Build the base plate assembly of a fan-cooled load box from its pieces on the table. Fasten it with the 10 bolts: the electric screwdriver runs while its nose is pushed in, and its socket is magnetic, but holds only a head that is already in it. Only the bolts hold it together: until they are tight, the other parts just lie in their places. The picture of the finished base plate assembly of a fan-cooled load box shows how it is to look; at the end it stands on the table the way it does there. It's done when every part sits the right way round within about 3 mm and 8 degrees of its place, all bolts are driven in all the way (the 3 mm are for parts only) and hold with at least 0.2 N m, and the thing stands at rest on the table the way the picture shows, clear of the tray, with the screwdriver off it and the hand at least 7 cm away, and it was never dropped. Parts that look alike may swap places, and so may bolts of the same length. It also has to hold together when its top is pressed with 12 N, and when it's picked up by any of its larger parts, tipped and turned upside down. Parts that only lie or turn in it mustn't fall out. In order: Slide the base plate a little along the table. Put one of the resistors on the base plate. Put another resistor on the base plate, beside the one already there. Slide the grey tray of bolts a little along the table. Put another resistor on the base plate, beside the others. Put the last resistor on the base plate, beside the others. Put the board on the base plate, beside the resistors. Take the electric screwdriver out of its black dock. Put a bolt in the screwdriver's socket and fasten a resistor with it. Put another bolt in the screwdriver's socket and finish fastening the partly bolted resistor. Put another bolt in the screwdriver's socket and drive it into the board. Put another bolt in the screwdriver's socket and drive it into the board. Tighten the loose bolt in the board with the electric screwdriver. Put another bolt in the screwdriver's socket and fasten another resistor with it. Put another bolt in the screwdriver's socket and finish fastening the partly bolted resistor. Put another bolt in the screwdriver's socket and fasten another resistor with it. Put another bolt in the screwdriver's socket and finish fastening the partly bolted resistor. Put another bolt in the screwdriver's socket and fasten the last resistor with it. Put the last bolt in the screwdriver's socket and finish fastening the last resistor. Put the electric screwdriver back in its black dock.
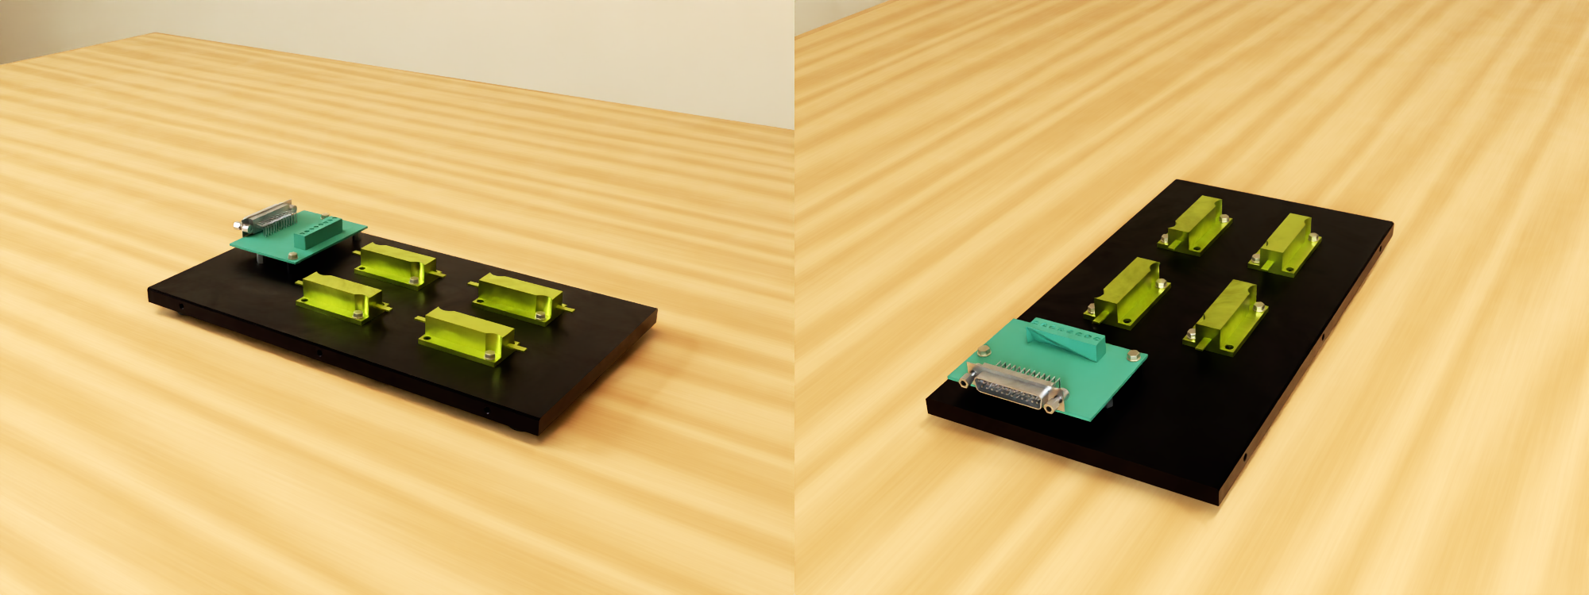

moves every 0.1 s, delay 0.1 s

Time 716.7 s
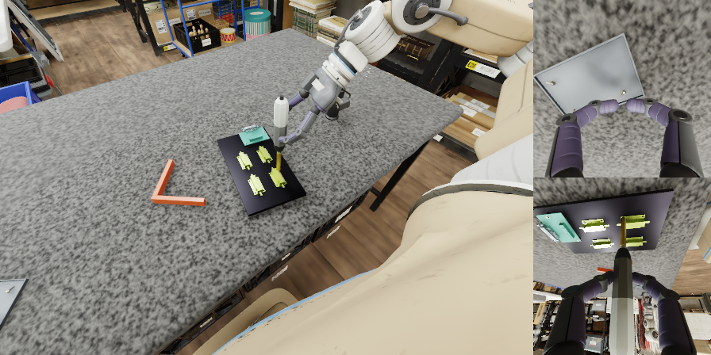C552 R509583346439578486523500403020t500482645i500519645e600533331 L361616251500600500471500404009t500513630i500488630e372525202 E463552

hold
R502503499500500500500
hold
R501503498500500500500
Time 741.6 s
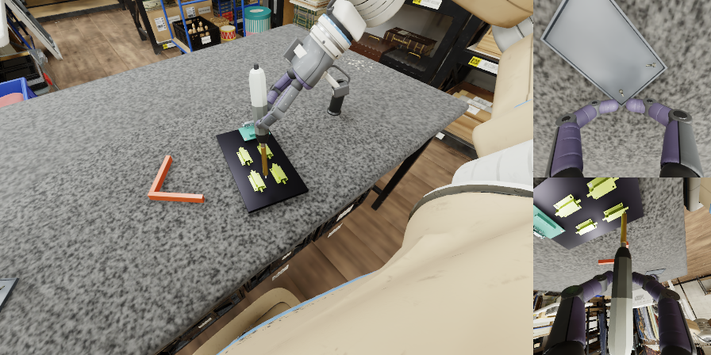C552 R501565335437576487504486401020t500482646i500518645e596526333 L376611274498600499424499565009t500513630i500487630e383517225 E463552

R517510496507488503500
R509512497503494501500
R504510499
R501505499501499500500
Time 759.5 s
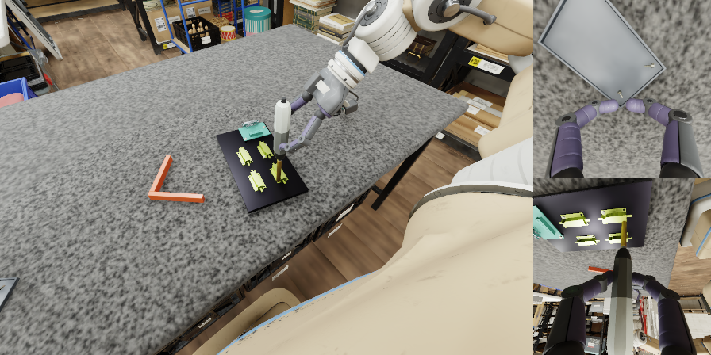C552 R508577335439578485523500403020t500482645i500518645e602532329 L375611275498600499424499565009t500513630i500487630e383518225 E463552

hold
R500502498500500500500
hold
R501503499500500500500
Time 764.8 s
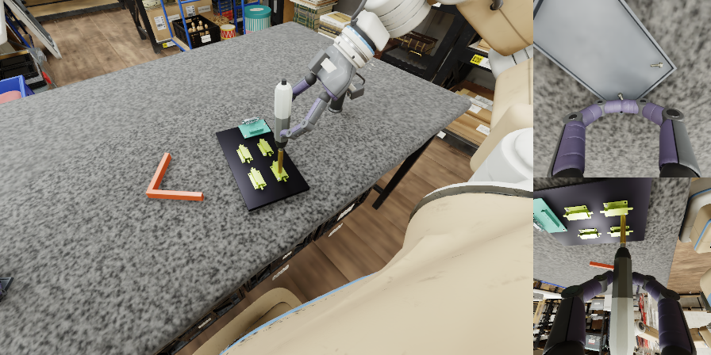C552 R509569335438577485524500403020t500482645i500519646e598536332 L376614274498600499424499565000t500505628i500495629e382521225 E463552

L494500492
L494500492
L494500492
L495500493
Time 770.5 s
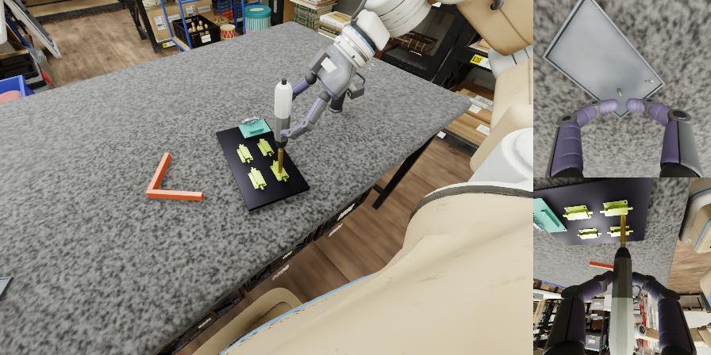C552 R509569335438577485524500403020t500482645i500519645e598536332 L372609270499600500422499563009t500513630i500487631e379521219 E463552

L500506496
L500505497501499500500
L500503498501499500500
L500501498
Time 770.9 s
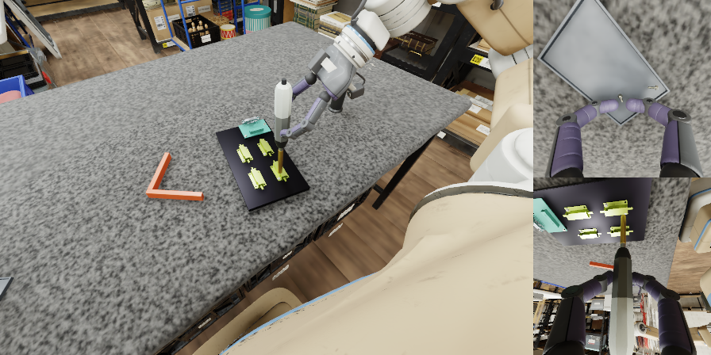C552 R509569335438577485524500403020t500482645i500519645e598536332 L372612269499600500421499561009t500513630i500487631e378523218 E463552

hold
hold
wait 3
L500500499
L500501499
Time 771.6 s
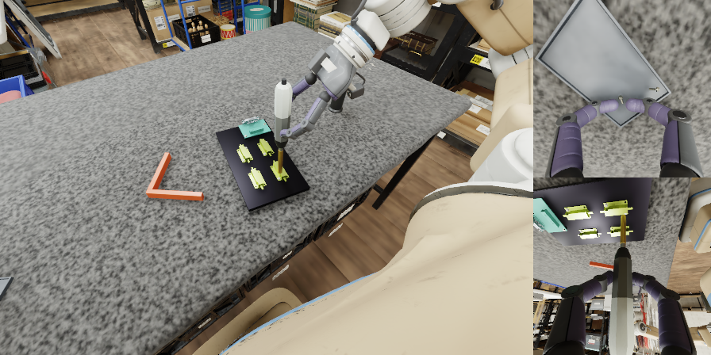C552 R509569335438577485524500403020t500482645i500519645e598536332 L372613269499600500420499560009t500513630i500487631e378524218 E463552

L500502499
L501503498
L501503498
L501502499
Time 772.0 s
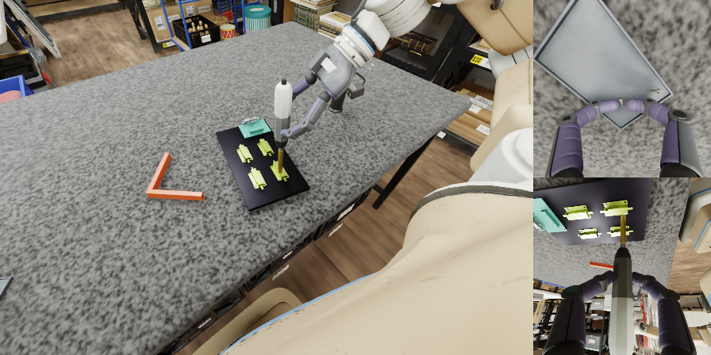C552 R509569335438577485524500403020t500482645i500519645e598536332 L372614269499600500420499560008t500513630i500488630e378524218 E463552

L500498499
L500498499
hold
hold
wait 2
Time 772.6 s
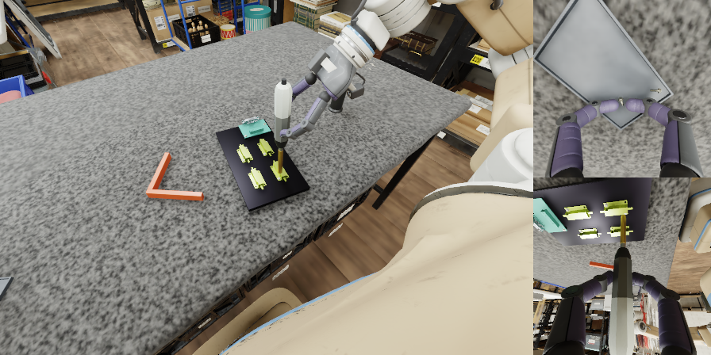C552 R509569335438577485524500403020t500482645i500519645e598536332 L372614269499600500420499560008t500513630i500488630e378524218 E463552

Lt500495500i500505500
hold
Lt500496500i500505500
Lt500496500i500505500
hold
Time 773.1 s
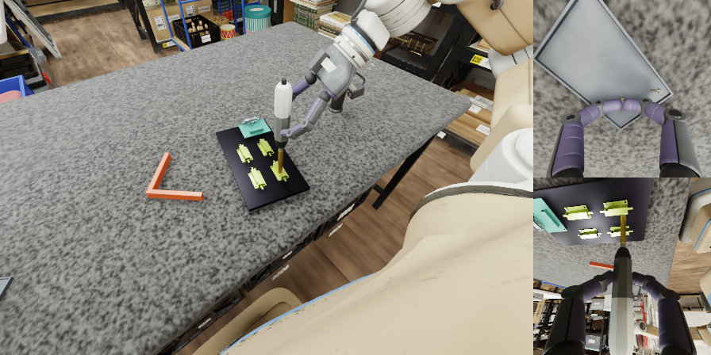C552 R509569335438577485524500403020t500482645i500519645e598536332 L372614269499600500420499560000t500508630i500493630e378524218 E463552

L500500498t500500499i500502498
Lt500498497i500505496
Li500506496
Ri500454467 Lt500496498i500507497
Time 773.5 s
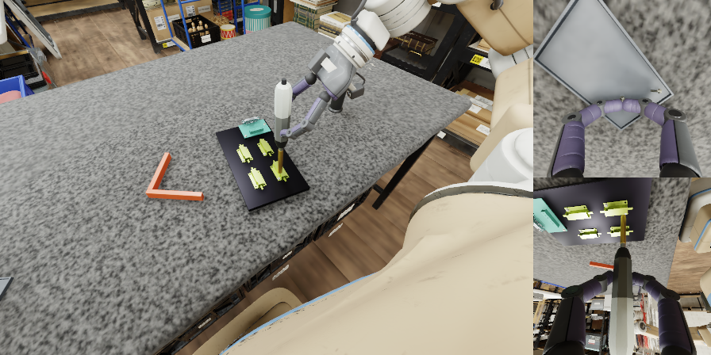C552 R509569335438577485524500403020t500482645i500519645e598536332 L372614269499600500420499560000t500508629i500494630e378524218 E463552

Lt500495498
Li500508496
L500500499t500494497i500509495
Ri500454468 Lt500494496i500510494
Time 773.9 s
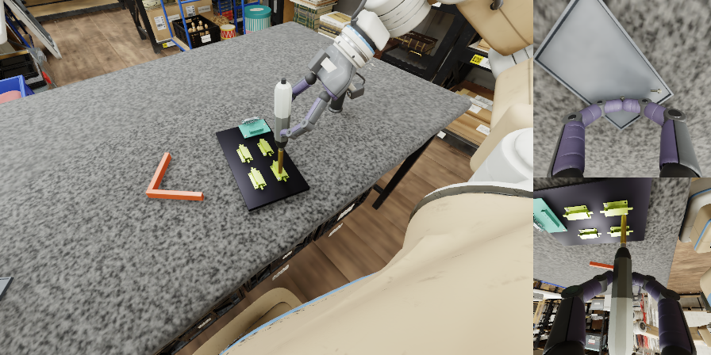C552 R509569335438577485524500403020t500482646i500518645e598536332 L372614269499600500420499560000t500508630i500494630e378524218 E463552

Lt500493496e499512502
L500498499t500493495i500511493
L500496498i500512493
L501492498t500492495i500513492e502492503
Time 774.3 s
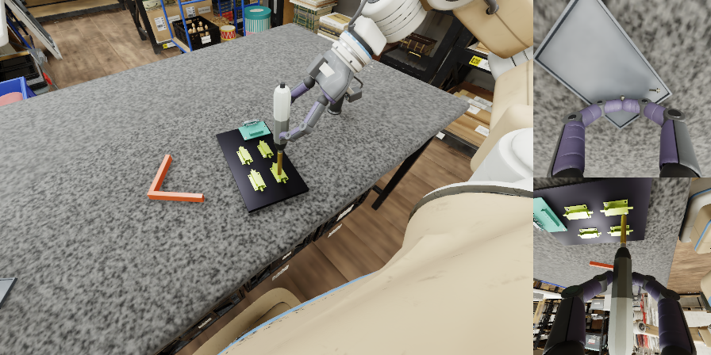C552 R508571335438577485524500403020t500482646i500518645e599537332 L371616269499600500420499560000t500507630i500494630e377529218 E463552

Re498501502 L501485499
L501484498i500513491e504484502
L500488497
L500488499
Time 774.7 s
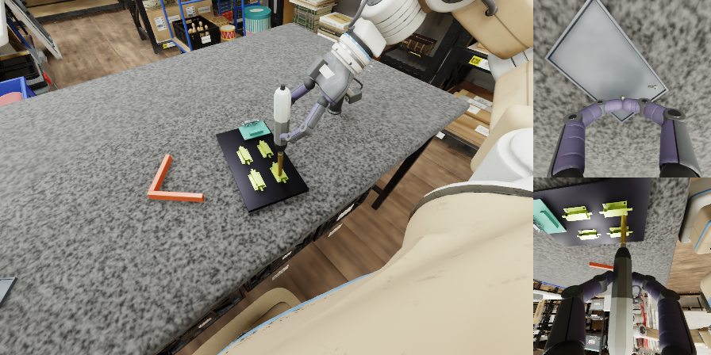C552 R508571335438577485524500403020t500482646i500518645e599537332 L372611269499600500420499560000t500507630i500494630e377525218 E463552

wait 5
L500499499
hold
hold
hold
hold
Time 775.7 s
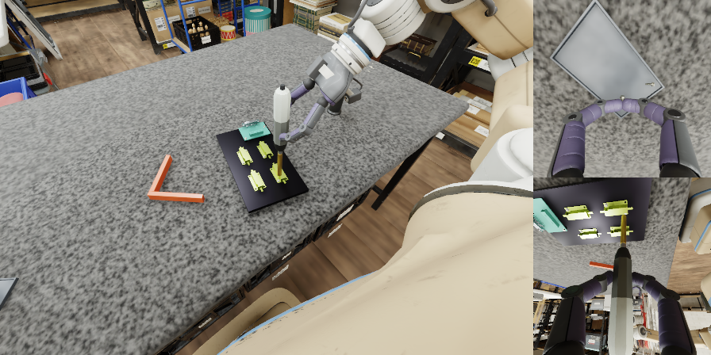C552 R508571335438577485524500403020t500482646i500518645e599537332 L372610269499600500420499560000t500507630i500494630e378523218 E463552

R499497499500501500500 L501499499500499500500
R495496500498503499500 L503498500499496500500e504496506
R489494501495507497500e484499511 L506497501499491499500
R482492503491513496500i500454467 L509497504498482498500e507496512
R474491504488519494500 L514497507497473496500
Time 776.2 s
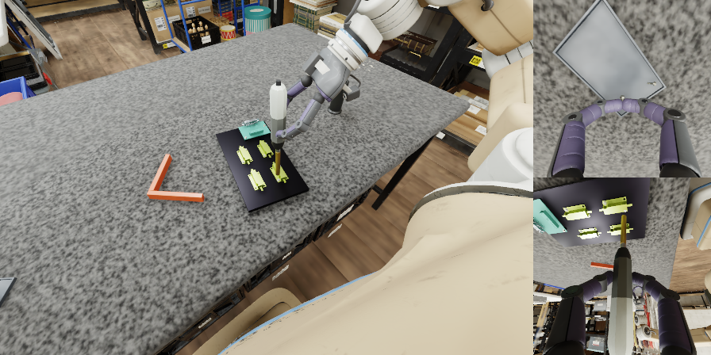C552 R506569335439578485518495402020t500482646i500518645e596535334 L373608269499600499416500555000t500507630i500494630e379520219 E463552

R466493505484525492500e461483518 L519497510497464496500e510496519
R461499506480530490500e457479516 L523502509496457495500e510500518
R459500506478534489500e456474512 L526499511495452494500
R460505504477536488500i500454468e457474508 L528500511495449493500e506506513
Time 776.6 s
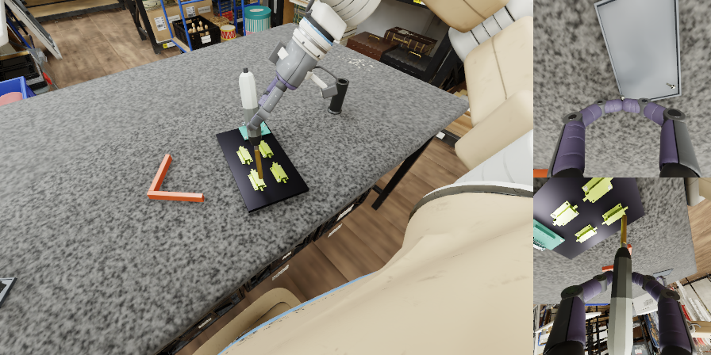C552 R492568338443581486483472406020t500482646i500518645e581529341 L381609274507600496401507508000t500507630i500494630e382520225 E463552

R463510503477537488500e458480505 L528502511495448493500
R467511501478536489500 L527501511495449494500e501507504
R471513498477536489500 L526501510495449494500
R474514494476537489500e464499502 L527499511495448494500
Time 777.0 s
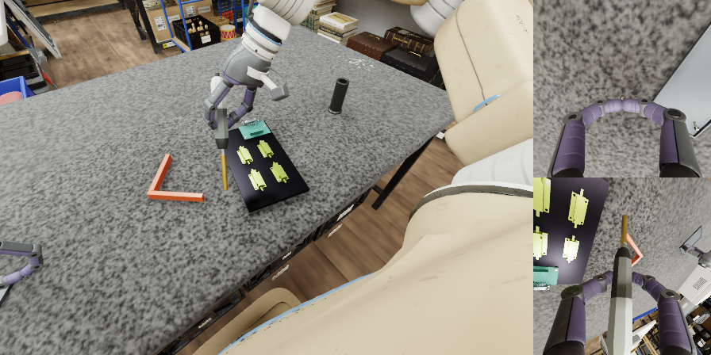C552 R477572340451586485434453442020t500482646i500518645e564520343 L393609279519598498423513437000t500507630i500494630e384523228 E463552

R478516490477537489500 L527501511495448493500
R480516486477537488500 L528501512495448493500
R482517481476536488500 L527503510495450494500
R481517477476536489500 L527502510496452494500
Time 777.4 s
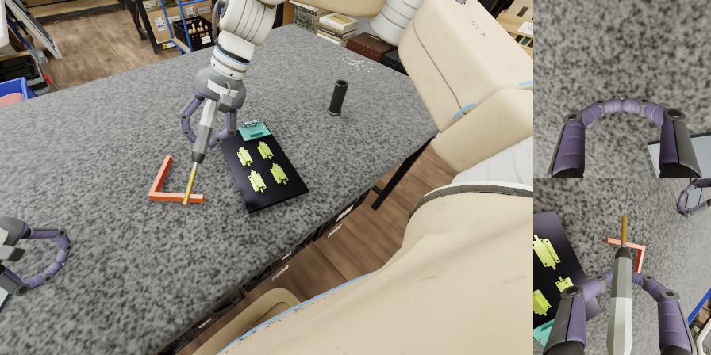C552 R466581337457588480410457502020t500482646i500518645e550524344 L404611285526596508489511401000t500507630i500494630e381530227 E463552

R482519474478535490500 L523505509497459495500
R483521472479533490500e482520499 L519507508497467496500e501512504
R484523471481528491500 L514508506498477497500
R485524472485523493500 L509508502499485498500
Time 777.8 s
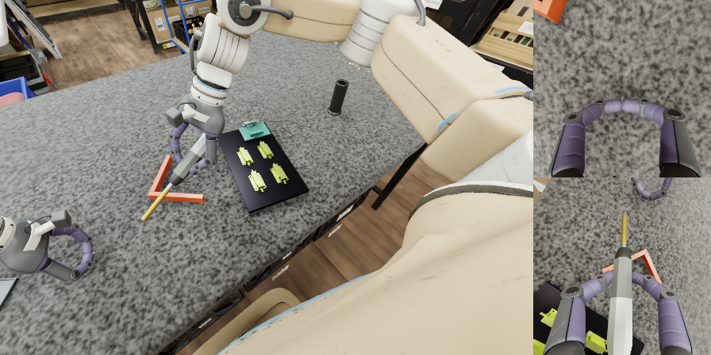C552 R458588326459586471421481558020t500482646i500518645e541531344 L414613290525595518548504413000t500507630i500494630e381536226 E463552

R484521475489517495500 L504505501500493499500
R485520479492512496500 L502505499500498499500
R488514486496506498500
R491511490
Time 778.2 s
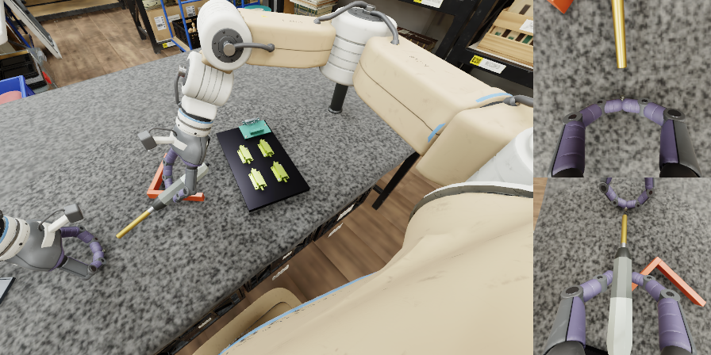C552 R451597316458585467438500579020t500482646i500518645e534538342 L416615291525595520560501420000t500507630i500494630e381538227 E463552

R494506494500501501500
R497502497
R500499499
hold
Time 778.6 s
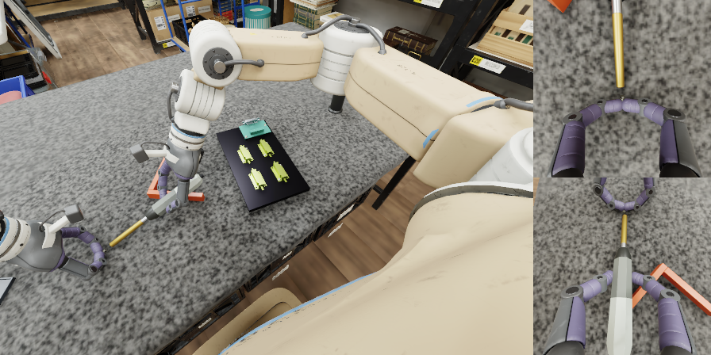C552 R447601313457584467440501580020t500482646i500518645e531541341 L416615291525595520560501420000t500507630i500494630e381538226 E463552

R501498499
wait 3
L501500499
hold
L500501499
hold
L501500499
hold
hold
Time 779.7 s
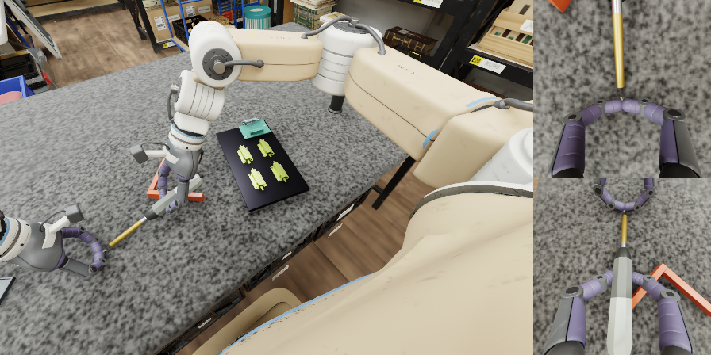C552 R447601313457584467440501580020t500482646i500518645e531541341 L416615291525595520560501420000t500507630i500494630e381538227 E463552

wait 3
Le502513502
Re497502498
hold
hold
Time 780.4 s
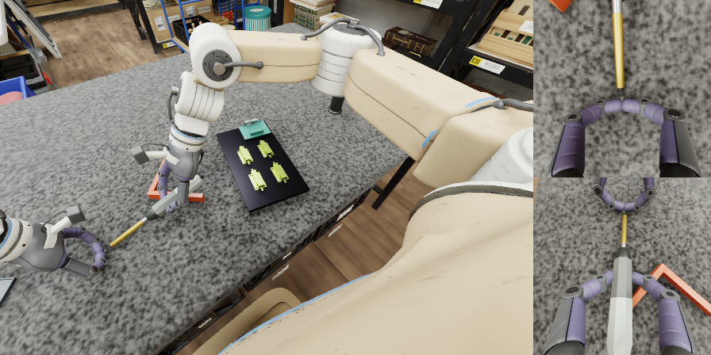C552 R447603314457584467440501580020t500482646i500518645e531543341 L416617291525595520560501420000t500507630i500494630e381542227 E463552

hold
hold
hold
hold
hold
hold
hold
Li500514491
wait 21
R501499498
R500500496
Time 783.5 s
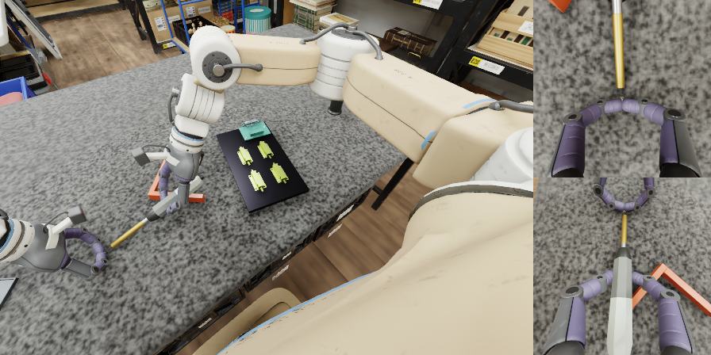C552 R447603314457584467440501580020t500482646i500518645e531544341 L416617291525595520560502420000t500507630i500494630e381542227 E463552

R499501496
R498500496
R498499497
R499498497
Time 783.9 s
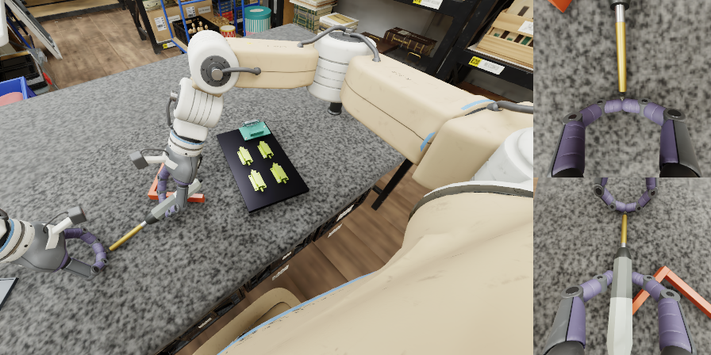C552 R446604312457584467440501580020t500482646i500518645e530544341 L416617291525595520560502420000t500507630i500494630e381542227 E463552

R499498497
R499498497
R498498497
R498499497
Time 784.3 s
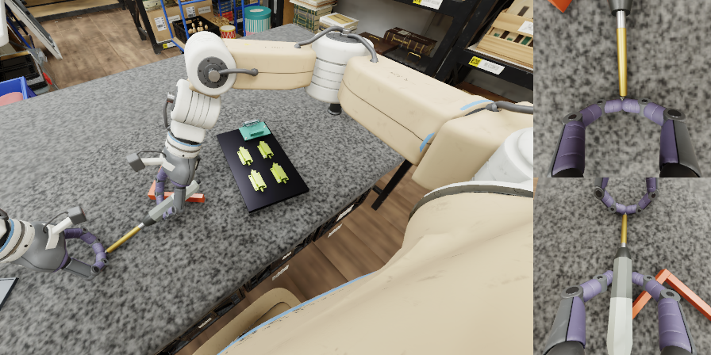C552 R445604311457584467440501580020t500482646i500518645e529544340 L416617291525595520560502420000t500507630i500494630e381542227 E463552

R498499497
R496498496
R495498495 L501500499
R495498495 L501500499500500500500
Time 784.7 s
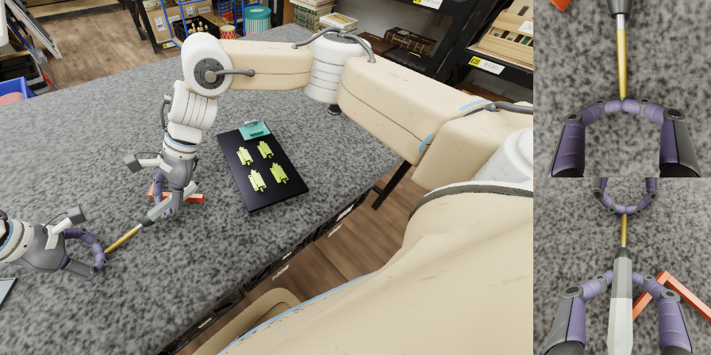C552 R444604311457584467440501580020t500482646i500518645e528544340 L415617291525595520560502420000t500507630i500494630e381542227 E463552

R496499495
R496499495
R496499495
R496499495
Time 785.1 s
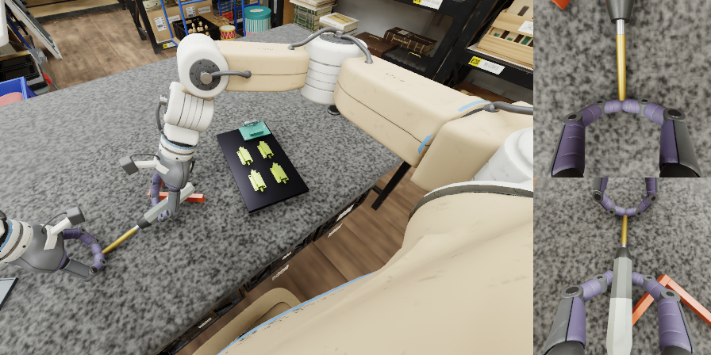C552 R443604310457584467441501580020t500482646i500518645e526544339 L415617291524595520560502420000t500507630i500494630e381542227 E463552

R497499495
Lt500493496i500513492
Lt500494496i500512492
Lt500495497i500510494
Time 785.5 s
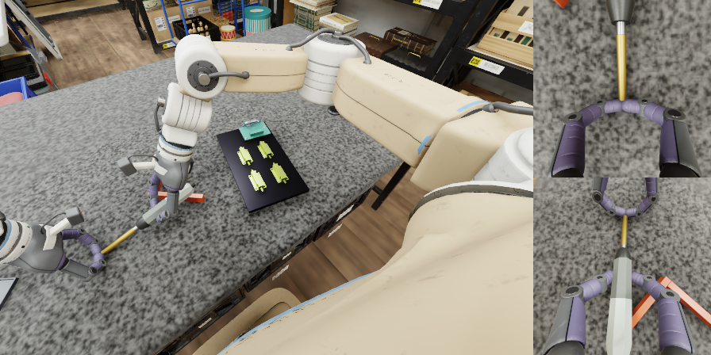C552 R442604310458584467441501580020t500482646i500518645e526545339 L415617291524595520560501420000t500507629i500494630e381542226 E463552

R499499498 Lt500497499i500508496
R501498499 Lt500498499i500505497
R503498500
R505498501
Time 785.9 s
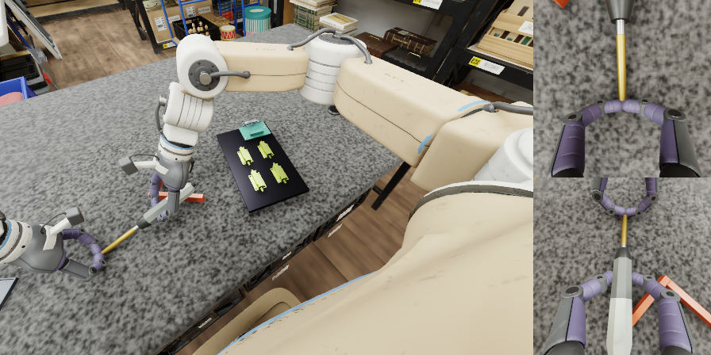C552 R443604310457584467441501580020t500482646i500518645e526545339 L415617291524595520560501420000t500507629i500494630e381542226 E463552

R504498501 Lt500498500
R503498500
hold
hold
hold
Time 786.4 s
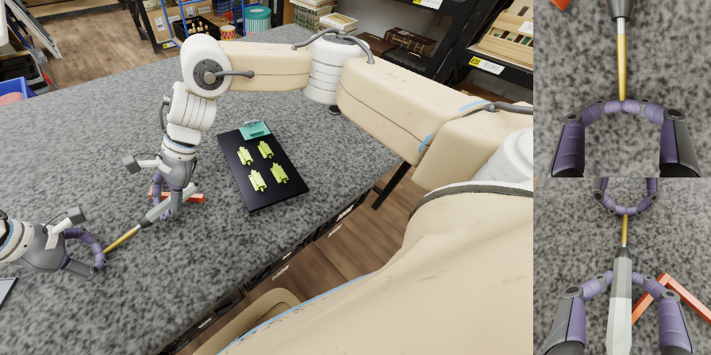C552 R444604310457584467440501580020t500482646i500518645e528545340 L415617291525595520560501420000t500507629i500494630e381542227 E463552

hold
hold
Lt500498499
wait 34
Li500505498
Lt500499500i500502499
Lt500501500i500499500
R502497500 L501497498t500503500i500497500
R503496501i500455469 L500493497t500501500i500499500
R505494502 L497489496501503501500t500504500i500495500
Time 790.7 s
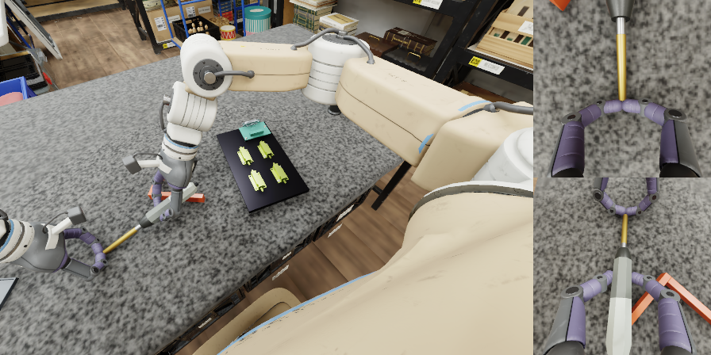C552 R444604310457584467440501580020t500482646i500518645e528545340 L415617291525595520560501420000t500508629i500493630e381542227 E463552

R507490503 L494487495501508502500e498486498
R510484506500499500500 L491487495502515503500t500503501i500496501e498479498
R513479510501498500500e510485505 L488487494504523505500t500502501
R515472515504494502500 L485489493505532507500
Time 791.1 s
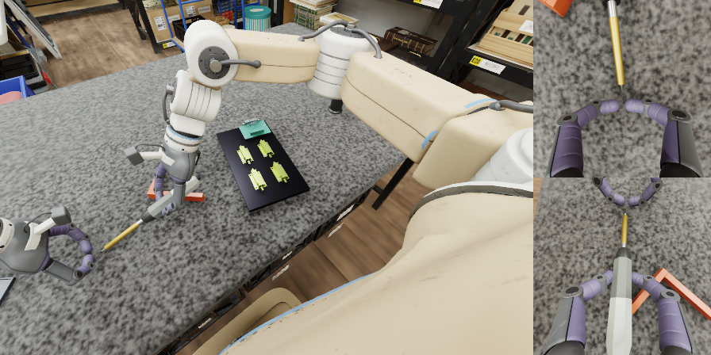C552 R447599312457584467440501580020t500482646i500518645e531542341 L413610289524595519550505413007t500512629i500489630e380534225 E463552

R516466521508489504500 L483492493506539509500
R517469525512483505500 L481498493506544509500
R516469529516477507500e512466500 L480498494507548510500
R516473531520471508500 L480499494507548509500
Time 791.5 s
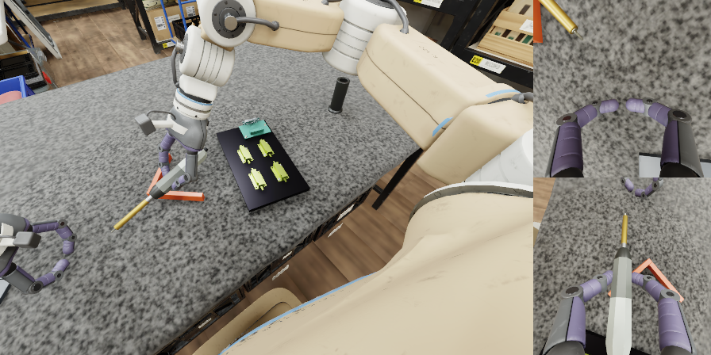C552 R453587321458586470429489569020t500482646i500518645e537532343 L406608286522596515496516401008t500513630i500488631e380529223 E463552

R516474533523466510500 L480498494507549509500
R516480528524464510500e514478498 L482500493506548509500
R514480524526463512500 L481497493506549509500
R516482518526464511500 L481497493505549508500
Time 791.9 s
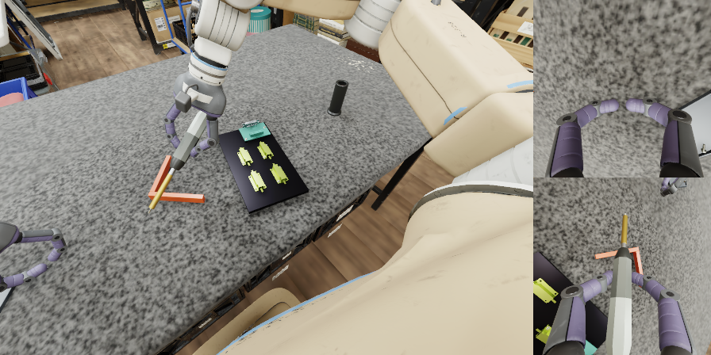C552 R460579334458588478410462522020t500482646i500518645e543521343 L397610284518598510431520430008t500513630i500488631e380525224 E463552

R517480515525464511500 L481496494504550508500
R519481510525464511500 L481497493504549507500
R522481505526462512500e531492498 L480498492504550507500e506488504
R525482501526463511500 L480498492504549506500
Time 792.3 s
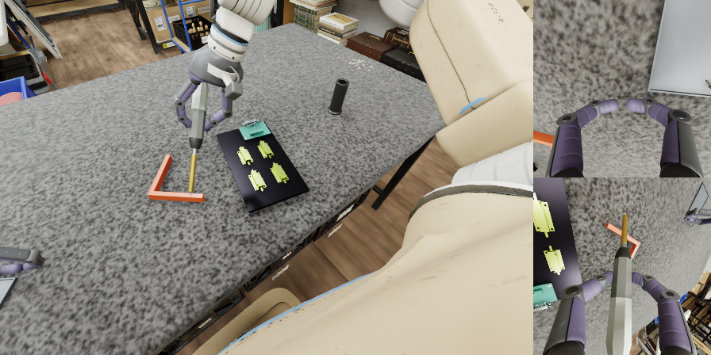C552 R467572341452587488423452458020t500481646i500518645e554516342 L388609281513599506401514496008t500513630i500488631e382520224 E463552

R529483499525463511500t500533482 L480497492503549506500e503497503
R533485497525463511500 L479497492503550506500e500504502
R536487495525464511500 L479498492503550505500e500505502
R535491494523467510500 L480498493502549505500e501503503
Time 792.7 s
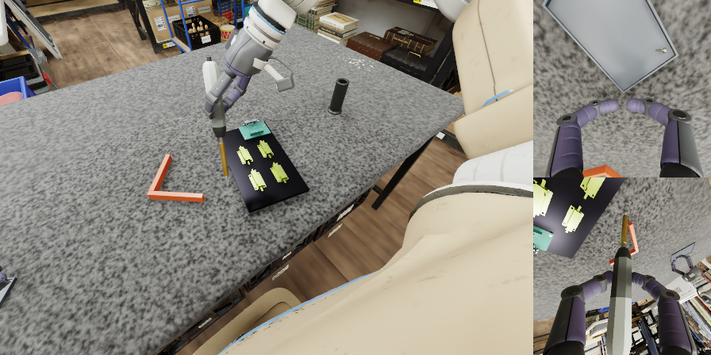C552 R479565342443582492467468411020t500482646i500518645e572516340 L379608278508600503423504564008t500513630i500488631e383518224 E463552

R534497494520470509500 L480498493502551505500
R527504495515477507500 L481498493501550504500e501502503
R521510495511482505500 L480498492501550504500e499505501
R513511496507489502500 L481499492501546504500e498506500
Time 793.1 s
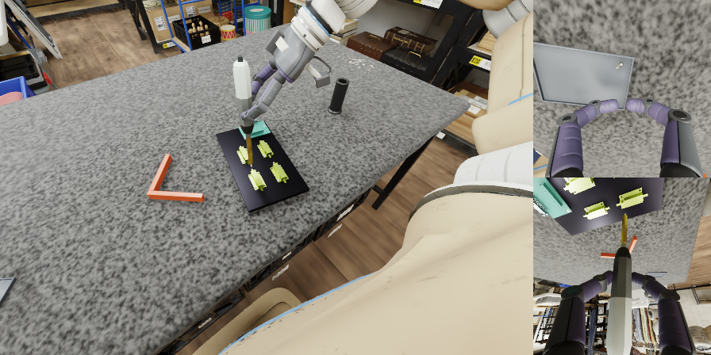C552 R493564340436576490511496401020t500482646i500518645e589521335 L370608275503600502486499599008t500513630i500488631e382518224 E463552

R507511497504495501500 L483500493501542503500
R503508498 L487502494500534503500e499505502
R501505499 L490503495500526502500
L493503496500517501500
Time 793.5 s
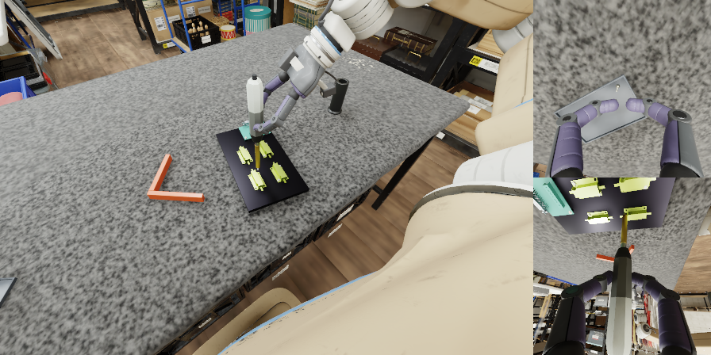C552 R496570339435576489521503402020t500482646i500518645e594525334 L362609273499600502545499589008t500513630i500488631e381520223 E463552

L497503497500509501500
L499501499
L500500499500501500500
hold
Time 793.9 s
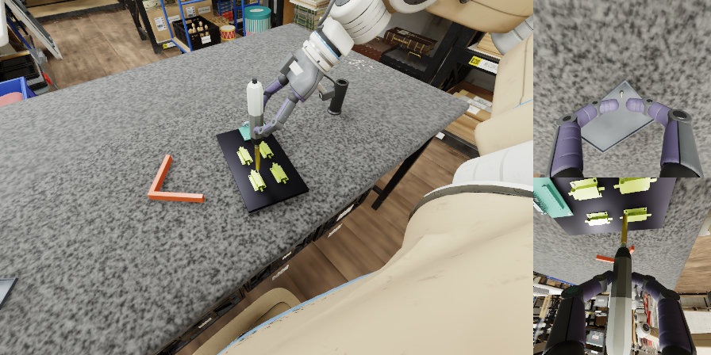C552 R496571339436576488521503402020t500482646i500518645e594526334 L360611272498600502559499581008t500513630i500488631e381521223 E463552

hold
hold
hold
hold
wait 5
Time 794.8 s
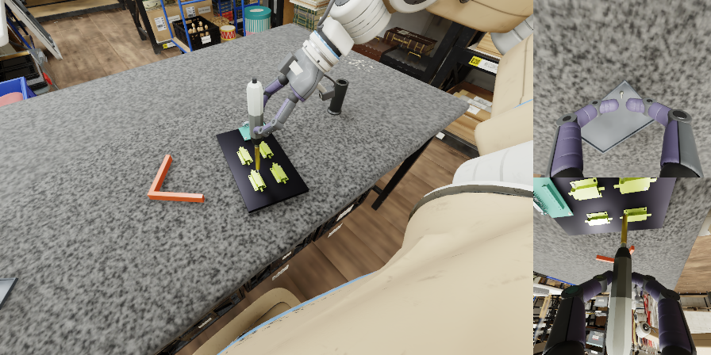C552 R496571339436576489521503402020t500482646i500518645e594526334 L360611272499600502559499580008t500513630i500488631e381521224 E463552

hold
hold
hold
hold
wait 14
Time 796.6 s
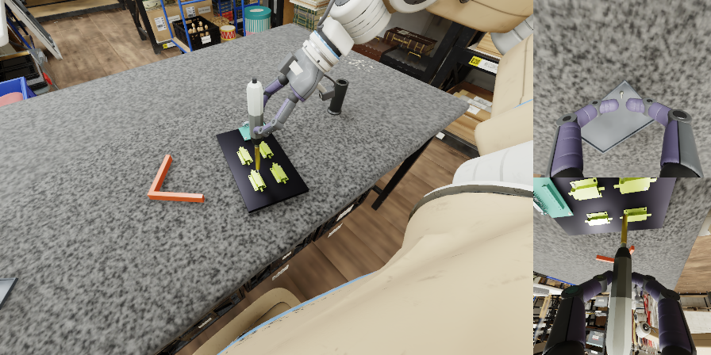C552 R496571339436576489521503402020t500482646i500518645e594526334 L360611272499600502559499580008t500513630i500488631e381521224 E463552

hold
hold
hold
hold
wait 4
